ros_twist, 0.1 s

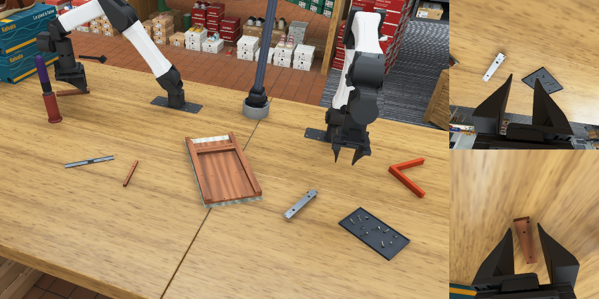R 113 -675 26, 1 1 -100, 81 59 2, 47. L 339 338 117, 24 3 -97, -8 100 1, 41. Camera 1211 289 725, -77 -26 -59, -34 94 3

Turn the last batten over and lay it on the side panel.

right_twist: {linear: {x: -0.001, y: 0.003, z: -0.040}, angular: {x: -0.02, y: 0.00, z: 0.01}}
right_gripper: {position: 0.047}
left_twist: {linear: {x: 0.000, y: 0.000, z: 0.000}, angular: {x: 0.00, y: 0.00, z: 0.00}}
left_gripper: {position: 0.041}
